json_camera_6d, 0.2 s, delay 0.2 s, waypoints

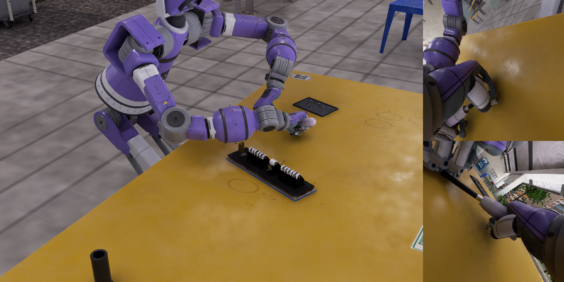R 325 -17 1898, 55 67 49, 49 -74 46, 0, tips 35 65 102, 20 41 65, 5 40 64, -10 38 58. L 203 -53 1986, 21 95 25, 80 -31 52, 0, tips 19 -41 106, 20 -52 106, 7 -45 63, -10 -43 56. Base. Camera 905, -3 -88 -48
{"right": {"position": [0.325, -0.017, 1.898], "rotation": [-0.676, 0.012, 0.737, 0.491, -0.738, 0.462], "gripper": 0.000, "thumb": [0.035, 0.065, 0.102], "index": [0.020, 0.041, 0.065], "middle": [0.005, 0.040, 0.064], "ring": [-0.010, 0.038, 0.058]}, "left": {"position": [0.203, -0.053, 1.986], "rotation": [-0.567, -0.088, 0.819, 0.797, -0.310, 0.519], "gripper": 0.000, "thumb": [0.019, -0.041, 0.106], "index": [0.020, -0.052, 0.106], "middle": [0.007, -0.045, 0.063], "ring": [-0.010, -0.043, 0.056]}, "base": [0.000, 0.000, 0.000]}

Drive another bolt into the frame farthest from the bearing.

{"right": {"position": [0.324, -0.018, 1.902], "rotation": [-0.674, 0.033, 0.738, 0.482, -0.738, 0.473], "gripper": 0.000, "thumb": [0.034, 0.065, 0.101], "index": [0.021, 0.047, 0.058], "middle": [0.006, 0.048, 0.059], "ring": [-0.010, 0.042, 0.056]}, "left": {"position": [0.205, -0.051, 1.985], "rotation": [-0.573, -0.077, 0.816, 0.792, -0.309, 0.526], "gripper": 0.000, "thumb": [0.018, -0.043, 0.105], "index": [0.020, -0.050, 0.106], "middle": [0.007, -0.045, 0.063], "ring": [-0.010, -0.042, 0.056]}, "base": [0.000, 0.000, 0.000]}
